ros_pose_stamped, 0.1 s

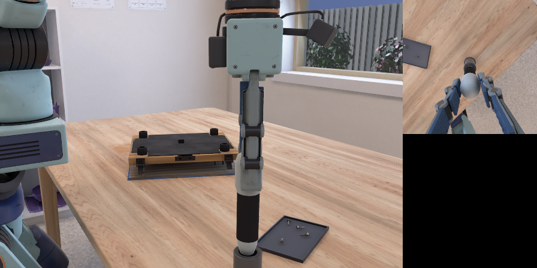R 251 -481 214, 0 -1 -100, -54 -84 0, 36. Base. Camera -43 -867 375, 48 84 -24, 87 -50 -1
pose: {position: {x: 0.2509, y: -0.4810, z: 0.2136}, orientation: {x: 0.959, y: -0.282, z: 0.002, w: 0.002}}
gripper: {position: 0.0357}
base: {forward: 0.0000, left: 0.0000, turn_left: 0.000}

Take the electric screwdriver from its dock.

pose: {position: {x: 0.2509, y: -0.4809, z: 0.2456}, orientation: {x: 0.959, y: -0.282, z: 0.003, w: 0.003}}
gripper: {position: 0.0261}
base: {forward: -0.0001, left: 0.0003, turn_left: 0.000}
